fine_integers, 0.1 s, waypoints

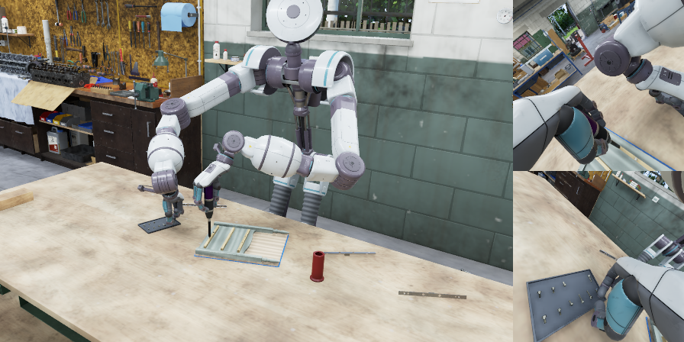R 683 -177 779, 0 0 -100, -93 -36 0, 0, tips 24 43 133, 27 73 135, 8 55 93. L 716 35 923, -3 3 -100, -98 21 4, 23, tips 21 -30 152, 34 -73 154, 9 -75 154. Base. Camera 1916 1053 1608, -78 -53 -33, -56 82 3
68327,-17675,77878,-25937,17703,4,0,2400,4343,13286,2685,7293,13528,839,5456,9256,71632,3508,92252,19701,-24371,-695,2326,2138,-3041,15242,3400,-7341,15397,866,-7473,15448,0,0,0

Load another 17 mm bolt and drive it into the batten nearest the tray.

68300,-17676,77885,-25805,17777,8,44,2407,4408,13319,2687,7243,13528,804,5451,9173,71507,3466,91835,19622,-24284,-638,836,2362,-6647,13944,3111,-5871,14818,728,-5521,14475,-30,48,-1
